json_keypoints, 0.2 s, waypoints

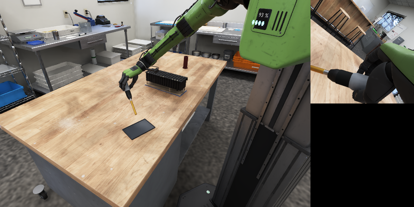R 297 -605 151, 43 -6 -90, 86 34 38, 26, tips 15 24 124, 24 67 125, 6 64 125, -11 43 56. Base. Camera 512 258 606, -35 -77 -54, -91 42 0
{"arm": {"points": [245.9, -597.8, 259.7, 277.3, -613.1, 142.6, 316.9, -597.6, 160.2], "thumb": [15.0, 24.4, 124.3], "index": [23.8, 66.8, 124.8], "middle": [5.9, 64.3, 125.3], "ring": [-10.6, 43.1, 56.0]}, "base": [0.0, 0.0, 0.000]}

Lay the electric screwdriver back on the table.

{"arm": {"points": [250.0, -603.7, 246.5, 281.6, -608.6, 129.9, 309.9, -603.9, 141.5], "thumb": [16.9, 45.1, 118.4], "index": [22.4, 56.6, 121.9], "middle": [5.5, 56.8, 122.1], "ring": [-10.6, 43.0, 56.1]}}
